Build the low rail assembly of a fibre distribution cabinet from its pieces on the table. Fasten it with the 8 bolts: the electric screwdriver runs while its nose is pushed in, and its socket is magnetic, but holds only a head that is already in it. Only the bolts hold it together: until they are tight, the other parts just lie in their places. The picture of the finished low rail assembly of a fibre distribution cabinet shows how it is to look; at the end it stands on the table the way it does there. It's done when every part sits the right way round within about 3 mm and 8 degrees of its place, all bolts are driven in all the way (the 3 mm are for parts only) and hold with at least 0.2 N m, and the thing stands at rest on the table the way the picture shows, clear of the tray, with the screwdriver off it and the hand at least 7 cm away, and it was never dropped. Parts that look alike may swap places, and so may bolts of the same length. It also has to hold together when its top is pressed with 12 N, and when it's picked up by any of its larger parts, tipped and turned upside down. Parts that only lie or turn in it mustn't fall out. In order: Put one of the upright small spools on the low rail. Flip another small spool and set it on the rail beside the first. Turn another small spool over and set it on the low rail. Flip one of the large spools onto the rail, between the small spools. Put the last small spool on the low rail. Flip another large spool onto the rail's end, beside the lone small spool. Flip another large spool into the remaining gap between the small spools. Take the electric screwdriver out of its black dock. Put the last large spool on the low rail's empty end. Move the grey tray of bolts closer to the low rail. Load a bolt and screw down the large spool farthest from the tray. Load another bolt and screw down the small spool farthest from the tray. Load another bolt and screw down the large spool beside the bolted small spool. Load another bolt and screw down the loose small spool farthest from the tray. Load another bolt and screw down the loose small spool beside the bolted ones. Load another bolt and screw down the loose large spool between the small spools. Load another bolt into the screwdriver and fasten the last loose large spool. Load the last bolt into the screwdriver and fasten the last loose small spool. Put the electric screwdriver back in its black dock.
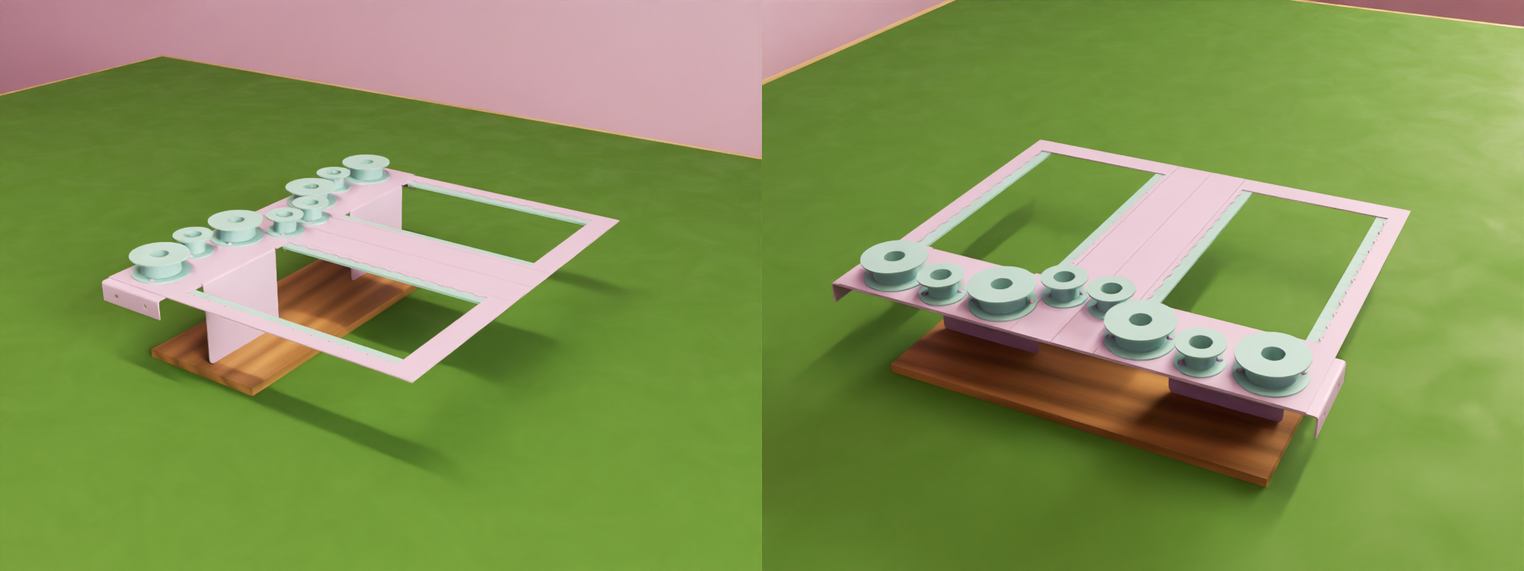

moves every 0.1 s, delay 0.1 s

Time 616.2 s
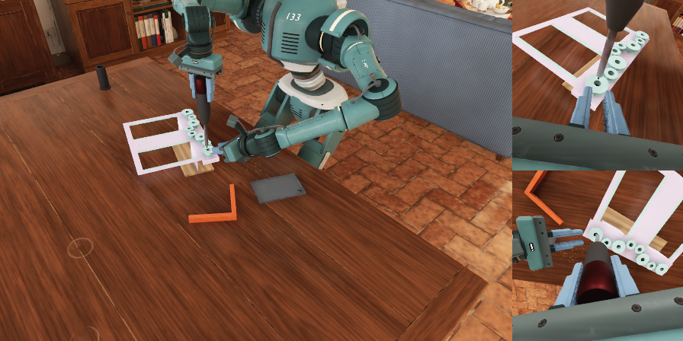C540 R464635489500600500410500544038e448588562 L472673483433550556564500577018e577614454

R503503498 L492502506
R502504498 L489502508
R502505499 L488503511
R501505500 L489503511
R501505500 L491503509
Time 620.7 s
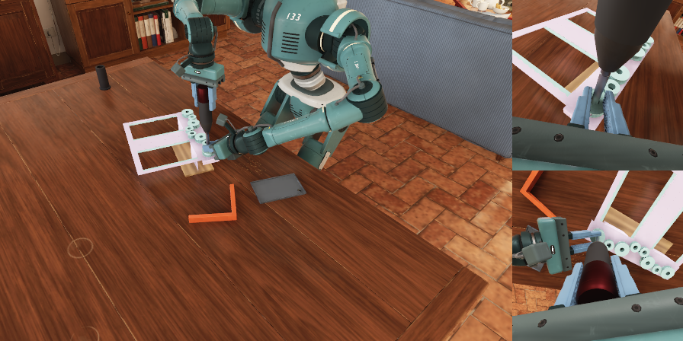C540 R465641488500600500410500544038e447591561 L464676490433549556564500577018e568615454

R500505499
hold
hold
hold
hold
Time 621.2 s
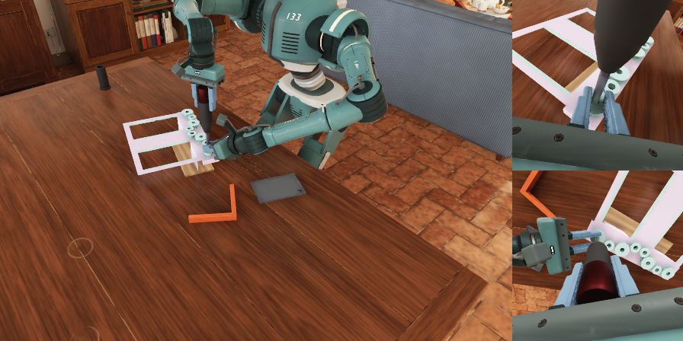C540 R465642488500600500410500544038e447591561 L464676490433549556564500577018e568615454

hold
hold
R500505500
hold
hold
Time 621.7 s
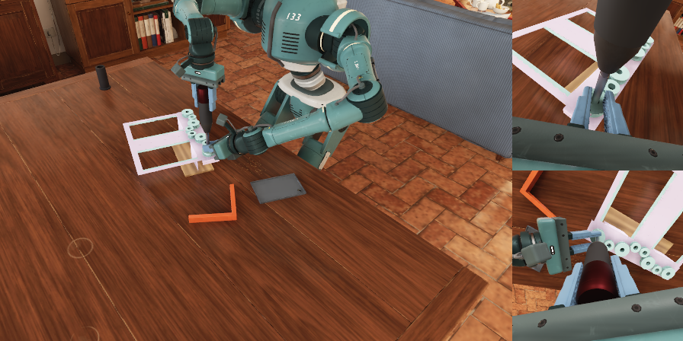C540 R465642488500600500410500544038e447591561 L464676490433549556564500577018e568615454

hold
hold
hold
hold
R500505499
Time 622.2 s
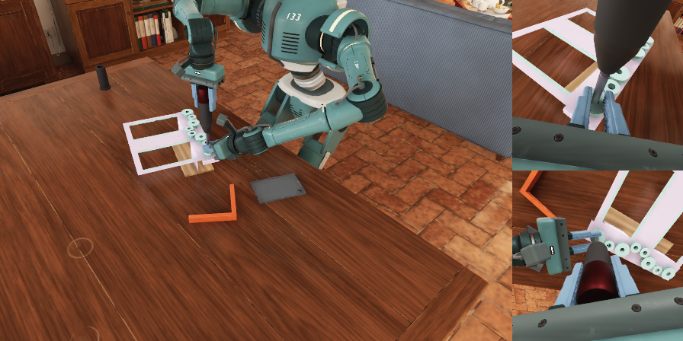C540 R465642488500600500410500544038e447591561 L464676490433549556564500577018e568615454

hold
hold
hold
hold
hold
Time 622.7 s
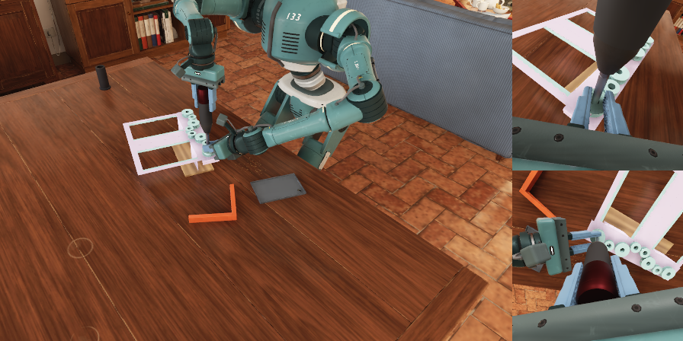C540 R465642488500600500410500544038e447592561 L464676490433549556564500577017e568615454

R500505500
hold
hold
hold
hold
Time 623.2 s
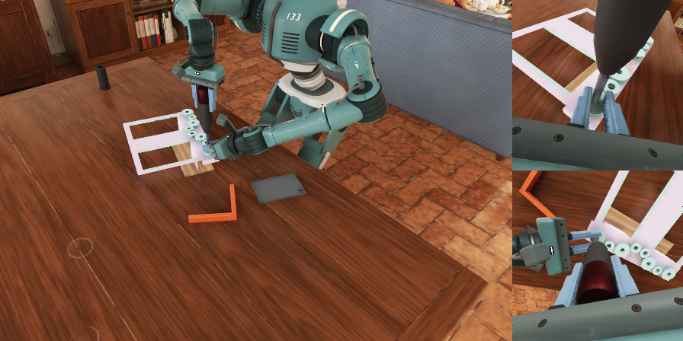C540 R465642488500600500410500544038e447592561 L465676490433549556564500577018e568615454

hold
hold
hold
hold
Re499507499
hold
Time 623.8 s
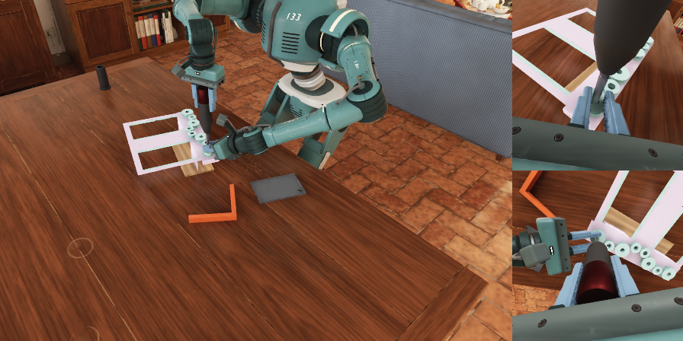C540 R465642488500600500410500544038e447592561 L465676490433549556564500577018e568615454

hold
hold
hold
hold
hold
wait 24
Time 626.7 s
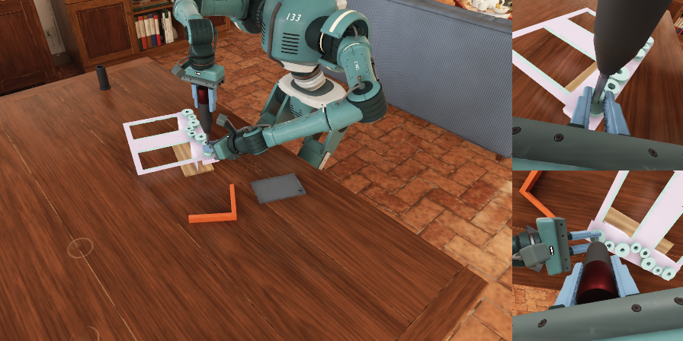C540 R465642488500600500410500544038e447593561 L465676490433549556564500577018e568615454

hold
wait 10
R500503499
R500501500
R500498500
R499496499
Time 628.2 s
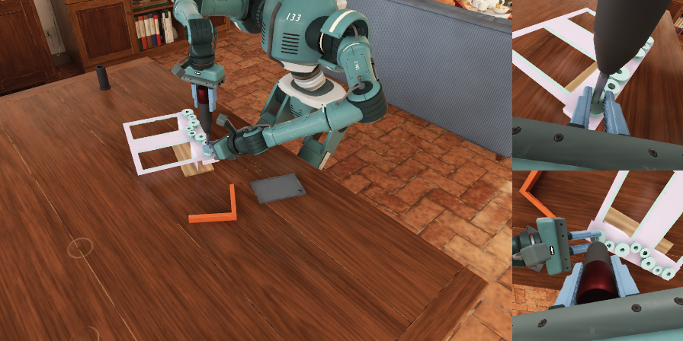C540 R465642488500600500410500544038e447593561 L465676490433549556564500577018e568615454

R499492499
R500486499
R500480500 L502500500
R501478501 L503499499
R501480501 L509496494
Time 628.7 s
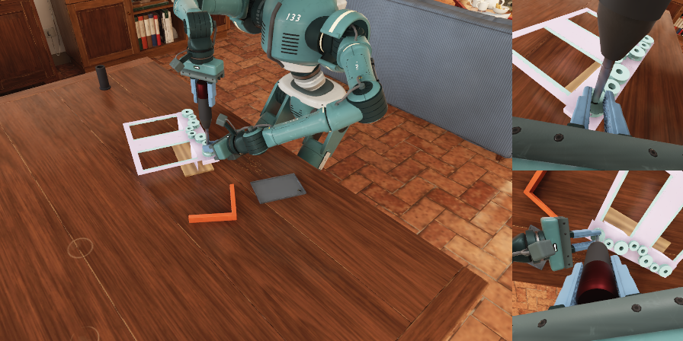C540 R465637488500600500410500544038e448590560 L465676489433549556564500577018e569615454

R501485500 L517493488499500499500
R500491500 L528495483497499496500
L536500483495499491493
L544507484492499486500
L550512485489499482500e525473505
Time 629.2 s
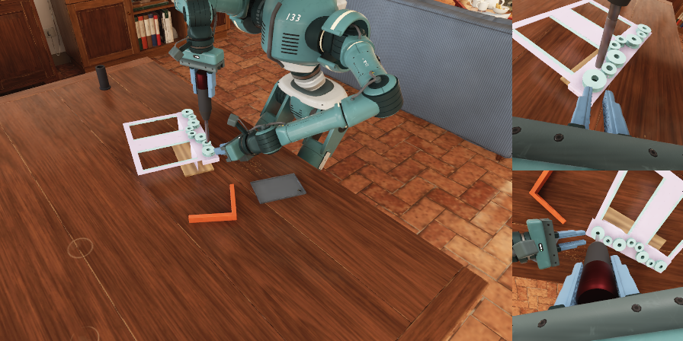C540 R465631488500600500410500544038e449587560 L476675483436556553563499578012e578610454

L554514484487498479500e528480506
L556513483486497478500e532491508
L556513482485497479500e532499509
L555515482486497479500e530508510
L554513481486497479500e528512510
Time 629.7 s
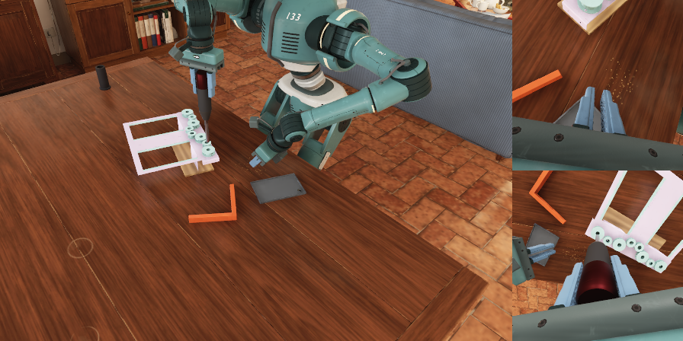C540 R465631488500600500410500544038e449587560 L504681474459585534559496581011e594602458

L556513481485497479500
L556512480484497479500e524512511
Re499498500 L555511480485496480500
L542511485488497484500e512506506
Re498495500 L524513492493499491500
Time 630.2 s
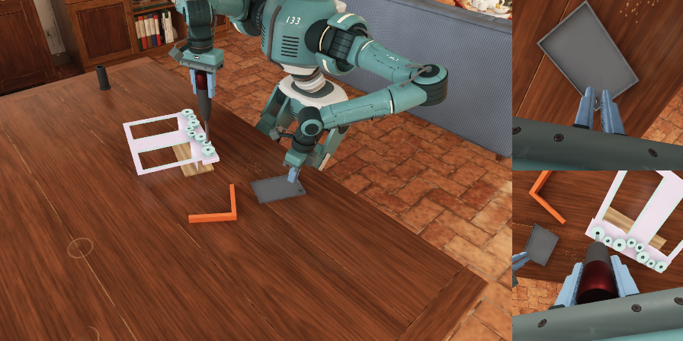C540 R465631488501600500410500544038e450588560 L532688464491599508552498585011e608608464

L511513497497500495500e499506499
Re499497500 L503505498
Le501505500
Re499496500
Le502505501
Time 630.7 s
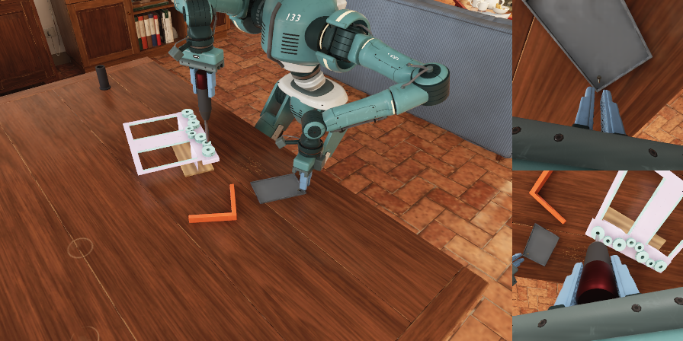C540 R465631488500600500410500544038e449588560 L538692462500600501551499586011e608608464

Re500497500
Le502504501
hold
hold
hold
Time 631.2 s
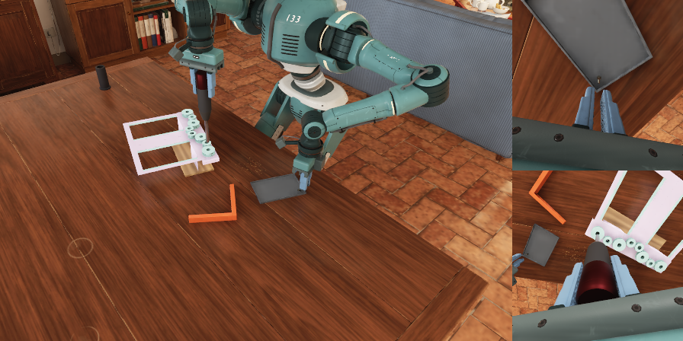C540 R465631488500600500410500544038e450588560 L539692462500600501551499586011e609609464

hold
hold
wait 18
L499501501
L496502502500499500500
L492504504500498500500
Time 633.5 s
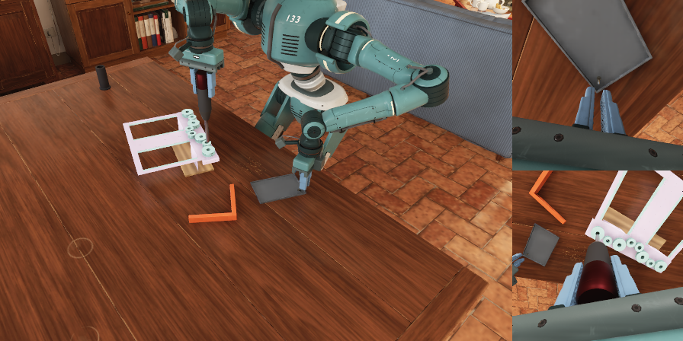C540 R465631488500600500410500544038e450588560 L538692462500600501551499586011e608609464

L489507506500497500500e487502493
L488509506500497500500
L492509505e491506495
L495507502
L499506501
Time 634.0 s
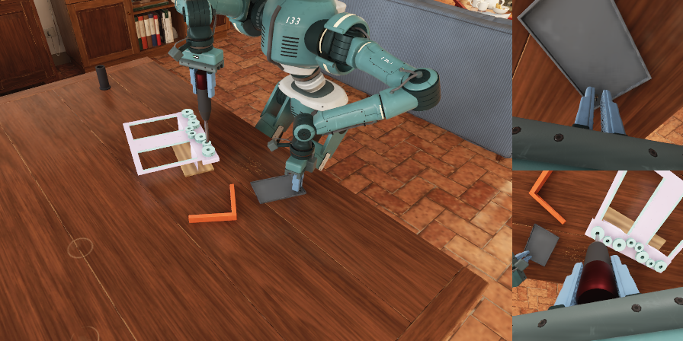C540 R465631488500600500410500544038e450589560 L533697465500600502548499588011e602610461

L499504500
hold
hold
L500500500500499501489
hold
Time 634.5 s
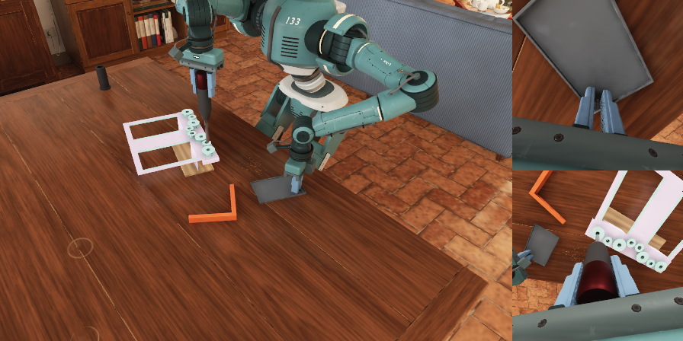C540 R465631488500600500410500544038e450589560 L533698465500600502548499588010e601611460

L500500500500500500500
hold
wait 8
L499500500
L496500502
L493500504
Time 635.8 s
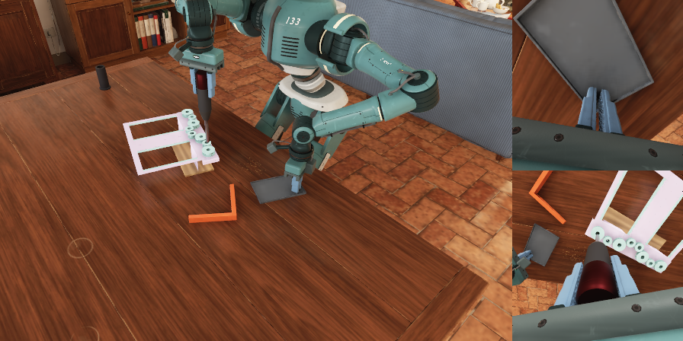C540 R465631488500600500410500544038e450589560 L533698465500600502547499588006e601611460

L490500506e491503496
L489500506
L491500505
L494500503
hold
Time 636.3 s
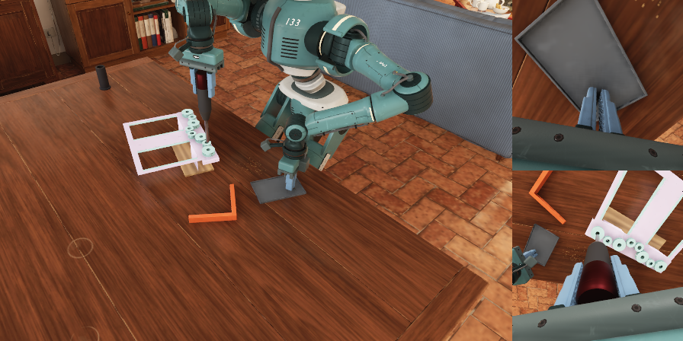C540 R465631488500600500410500544038e450589560 L528698467500600502547499588006e596611458

L500500500500500500515
L500500500500500500505
hold
hold
L500498500
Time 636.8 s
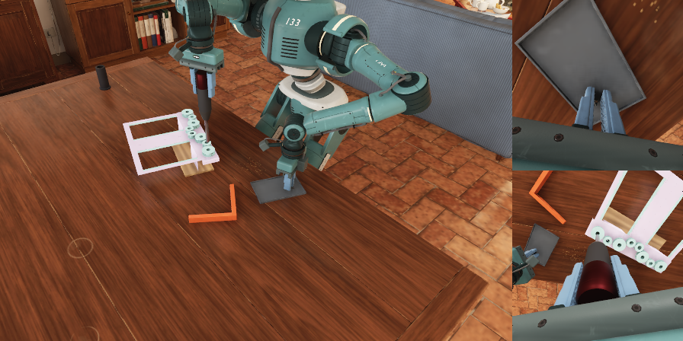C540 R465631488500600500410500544038e450589560 L528698468500600502547499588011e596611458

L500493500
L502489499
L507487497499498500500
L512489496500497500503
L514495495500496500500
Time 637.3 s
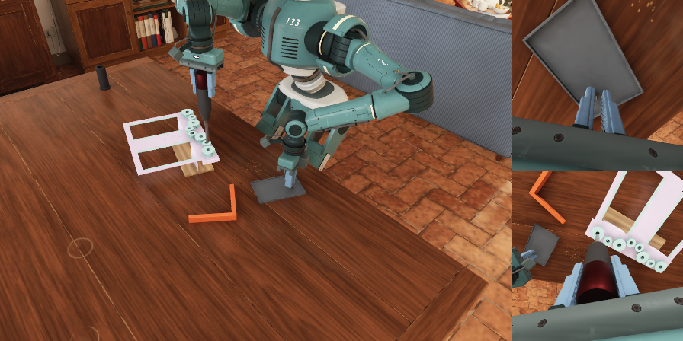C540 R465631488500600500410500544038e450589560 L529694467500600501546499589011e598611459

L511500495500497500497
L506501497
hold
hold
hold
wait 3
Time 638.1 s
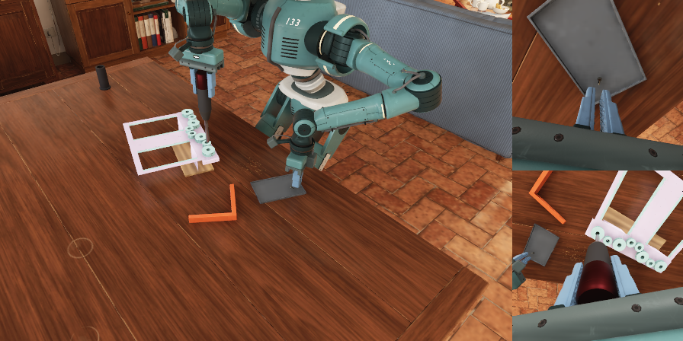C540 R465631488500600500410500544038e450589560 L533693465500600501543499590009e604611462

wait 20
L500502500500499500500
L499506501500497500500
L498509501500496500500
L498511501500497500500
L499510501500498500500
L500507501
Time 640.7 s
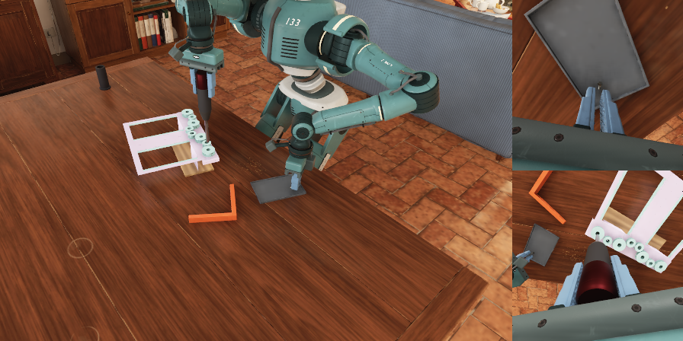C540 R465631488500600500410500544038e450589560 L532696465500600501539499592009e602612461

L500503500
hold
hold
L500500500500500500491
hold
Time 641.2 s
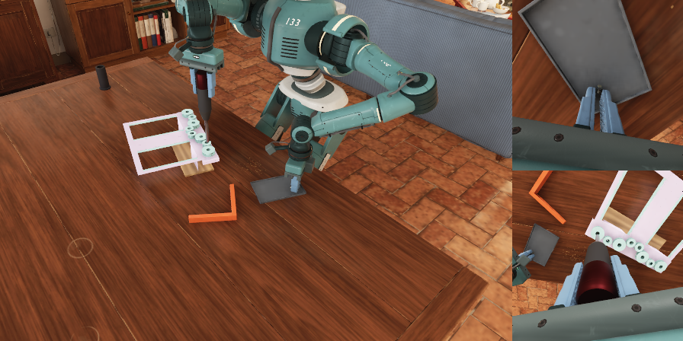C540 R465631488500600500410500544038e450589560 L532698466500600501538499592009e601612460

L500501500
hold
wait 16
R501498501 L500500500
R505493508 L500495500
R510487517 L500488501
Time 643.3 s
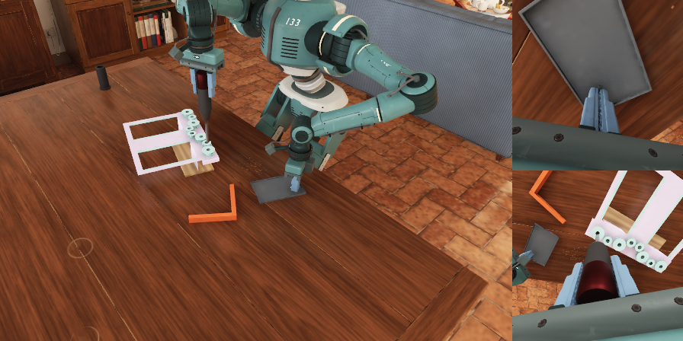C540 R465631488500600500410500544038e450589560 L532698465500600501538499592001e601612460

R516480527 L495481505503501504500
R521475533 L487479509506502508500
R520477531 L477482515510504513500
R516484525 L468487521514505519500
R509493514 L465489524516506522500
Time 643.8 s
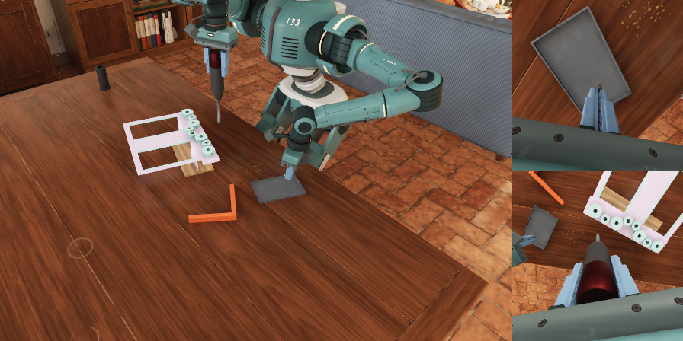C540 R474621502500600499410500544038e445583569 L525689470486598513543495590001e605612462

R503499504 L464488525516506523500
R501501499 L463487526516505524500e498500499
R500502499 L463486525515505524500
L464486524514505524500
R500502500500501500500 L465486524514505525500
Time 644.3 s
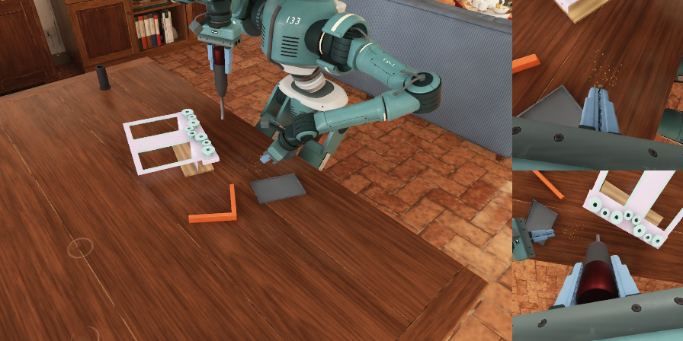C540 R476621504500600500410500544038e443582570 L506682484451577541555490583001e604612462

L466485523514504525500
R500501500 L466485522514503525500
R500501500 L466485522513502524500
R500501500 L467486522512502523500
R500500500 L471489521509501518500
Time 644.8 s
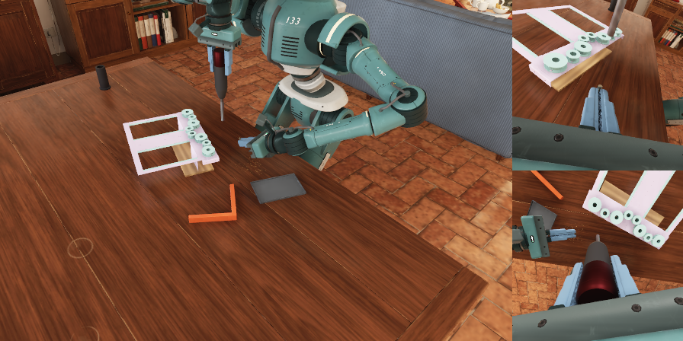C540 R476622504500600500411500545038e443583570 L489674495429538559563496578001e597621459

R500500500 L474494519505500511500
L480497515502500505500
L487498510501500502500
L494499505
hold
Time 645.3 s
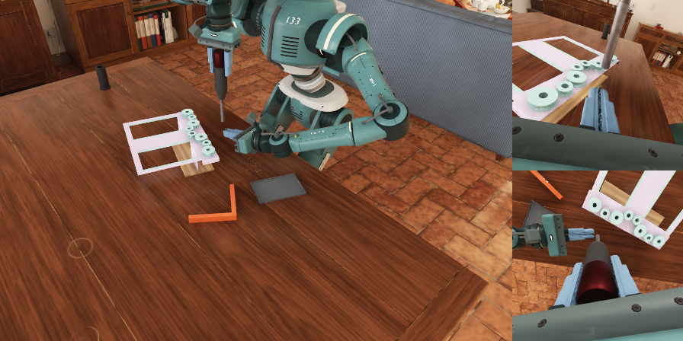C540 R476623504500600500411500545038e443583570 L478671503425523562564500577001e588631459

hold
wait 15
R500500500
R501502500
R502504499
R503505497
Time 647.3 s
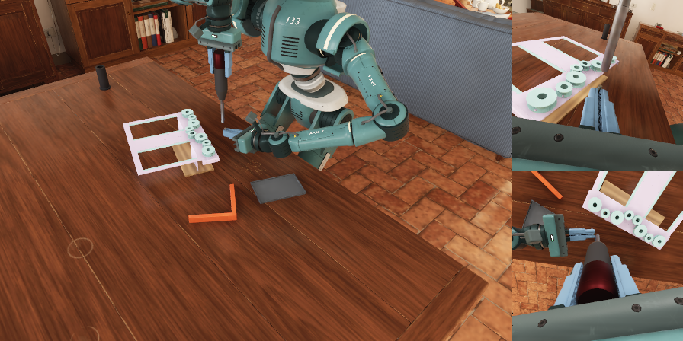C540 R476624504500600500411500545038e443583570 L478672503425523562564500577001e588631459

R504507496
R504507497
R503506499 L500499500
R501504500500499500500
R500502500500495500500
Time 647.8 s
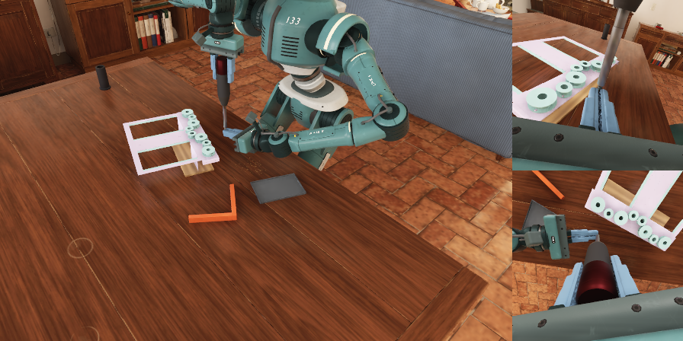C540 R478628503500600500411500545038e443585568 L478671503425523562564500577001e588631459

R500501500500486500500
R501500500500476500500
R501500500500469500500
R501499500500465500500
R500499500500464499500
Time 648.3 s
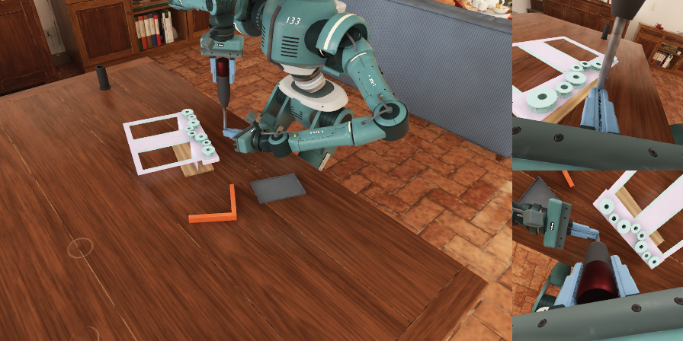C540 R478628503500600500400500508038e443587568 L478671503425523562564500577001e588631459

R500499500500464499500
R500498500500464499500
R501498500500464500500
R501499500500464500500e501497501
R501499500500463499500e501494502 Le498497499
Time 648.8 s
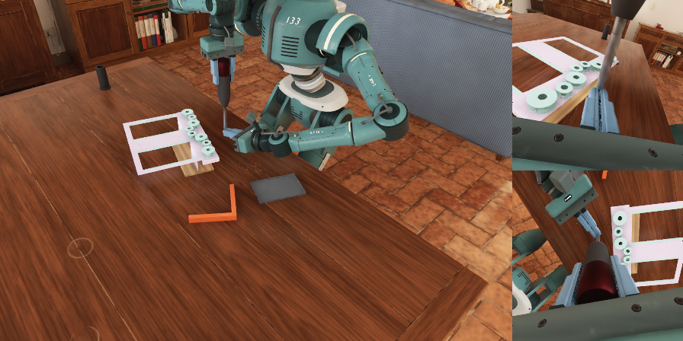C540 R478628503500600500416500445038e443589567 L478671503425523562564500577001e588631459

R500498500500463499500
R500498500499464499500
R501499500500464499500
R501499499500466499500
R501498500500474499500
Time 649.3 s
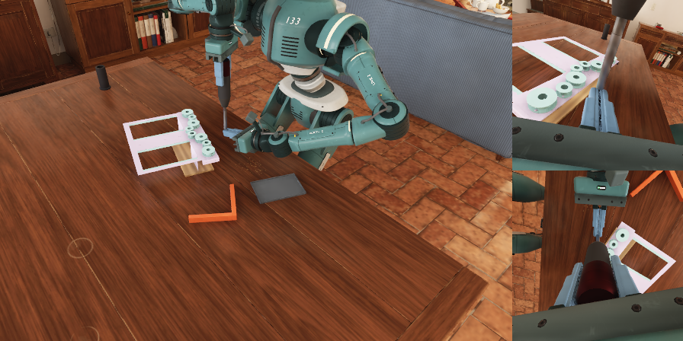C540 R478628502500600500468501405038e443589567 L478671503425523562564500577001e588631458

R500498501500484499500e500494503
R500497501500493499500
Re501491503
hold
hold
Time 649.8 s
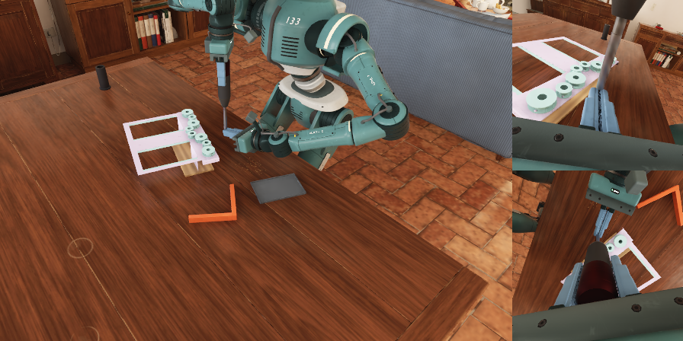C540 R478628503501600500488501401038e443588567 L478671503425523562564500577002e588631458

hold
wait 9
L500502500500500500515
hold
R500497500 L501501500
R500495500 L504499498
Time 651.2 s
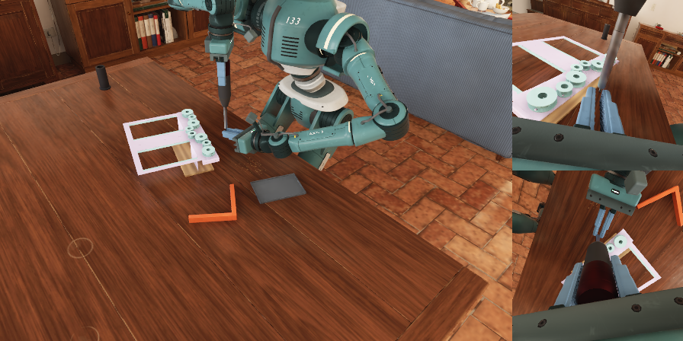C540 R478628503501600501488501401038e443587568 L478672503425523562564500577013e588631459

R499493500499503501500 L506499494499500499500
R496494499500516501500 L503499488497500496500
R492498498500531500500 L496499482493500492500
R488501497500543500500 L481498478489500486500e476474490
R486503497500548500500 L472498478487500484500
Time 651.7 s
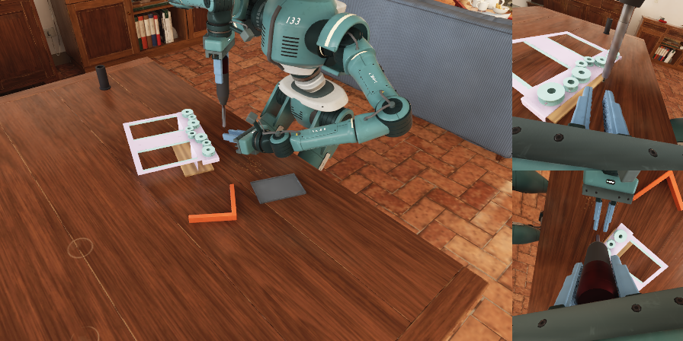C540 R476626502501600500466501406038e443585568 L479671499427530561564500577017e588626458

R485503496500550500500 L478503485490500488500
R485504496500551500500 L491508492
R486504496500552501500 L498507498
R486504496500551501500
R485503496500551500500
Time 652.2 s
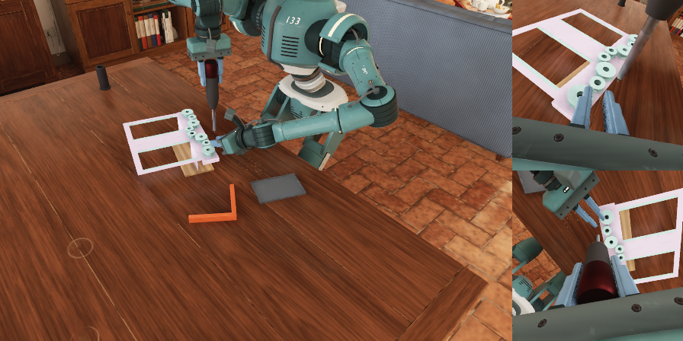C540 R468629500500600500402500479038e442584570 L470673492433549556564500577017e577619455

R486503496499548500500
R489506497500537500500
R493508499500524500500
R497509499500511500500
R499506500
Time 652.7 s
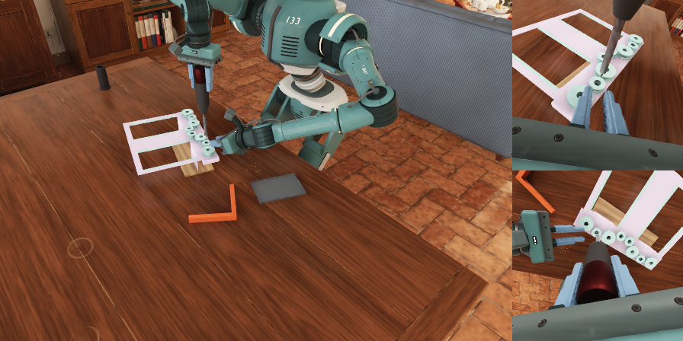C540 R462633498501600500409501542038e442584570 L470673492433549556564500577017e577619455

R501503500
hold
hold
hold
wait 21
R500500499 L498500502
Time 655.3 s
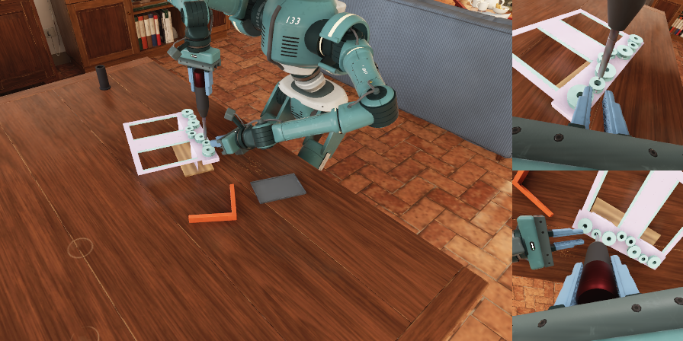C540 R462635498501600500410501544038e441585570 L470673492433549556564500577017e577619455

R501502499 L495501504
R501504498 L492502507
R501504498 L489502509
R501505499 L488502510
R501505500 L488503510
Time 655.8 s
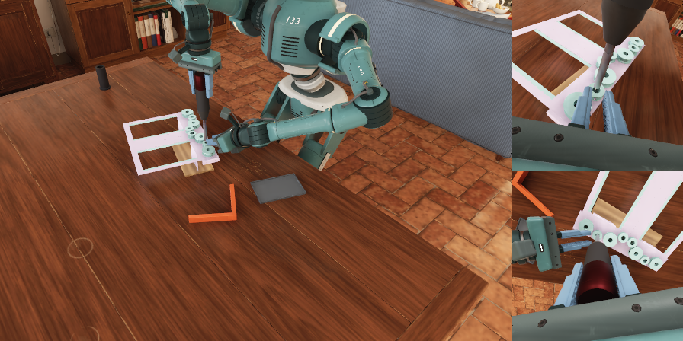C540 R462637497501600500410501544038e442586570 L466674495433549556564499577017e573619454

R501504501 L491503508
R500502501500501500500 L493503506
R500501500 L496503503
R500501500 L498503503
R501502500 L499503501
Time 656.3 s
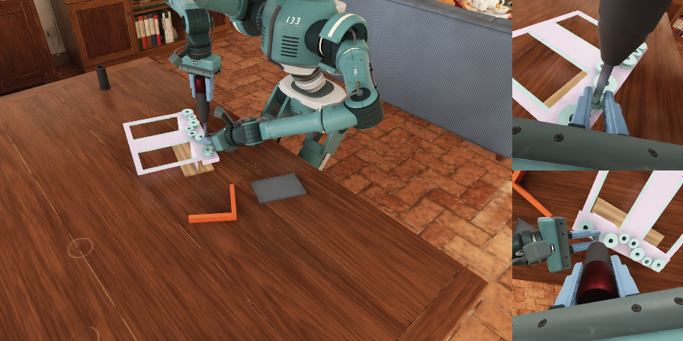C540 R462639497501600500411501545038e441587570 L462676499433549556564499577017e568620455

R501503500
R500504500 L500501500
R500504500 L500501500
hold
hold
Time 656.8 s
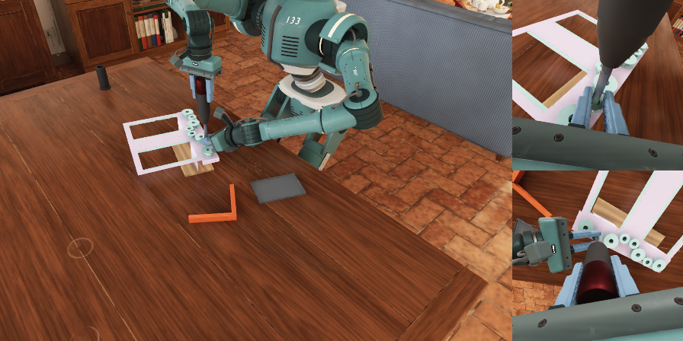C540 R463640497500600500411500545038e441587569 L462676499433549556564500577017e567621455

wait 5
R500500500
R500499500
hold
R501500500
hold
hold
R500501500
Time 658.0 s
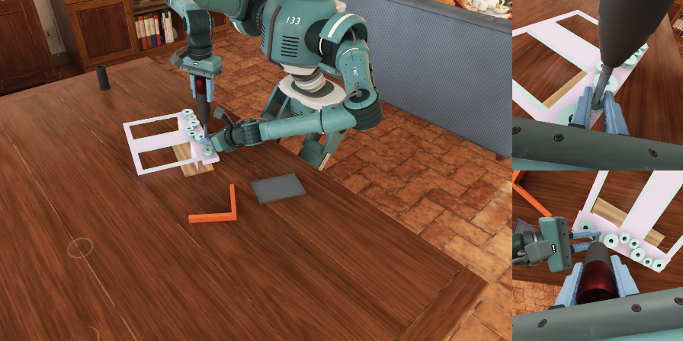C540 R463640497500600500411500545038e441587569 L462676499433549556564500577017e567621455

hold
R499502500
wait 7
R500500500
R500499499
R500499499
